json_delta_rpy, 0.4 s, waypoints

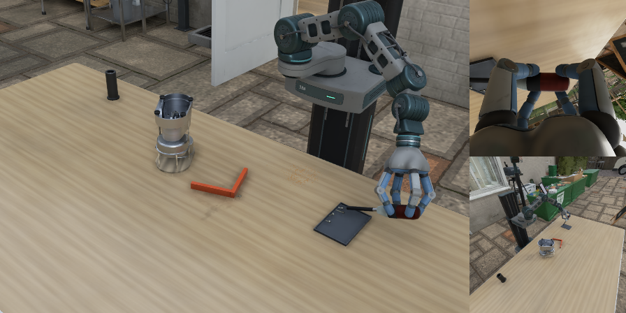R 529 494 83, 52 31 -80, 61 51 60, 49, tips 0 -34 156, 33 0 156, 0 35 156, -33 0 156. Base. Camera 1612 740 888, -68 -49 -54, -60 80 3

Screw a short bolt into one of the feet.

{"arm": {"position": {"x": -1.5, "y": -3.8, "z": -4.2}, "rotation": {"roll": -0.2, "pitch": 0.0, "yaw": 0.0}, "grip": 0.21, "thumb": {"thumb_x": 0.0, "thumb_y": 23.6, "thumb_z": -9.7}, "index": {"index_x": -36.9, "index_y": -10.0, "index_z": -21.0}, "middle": {"middle_x": -1.0, "middle_y": -31.0, "middle_z": -15.8}, "ring": {"ring_x": 39.9, "ring_y": -10.0, "ring_z": -24.0}}, "base": {"forward": -0.1, "left": 0.0, "turn_left": 0.0}}
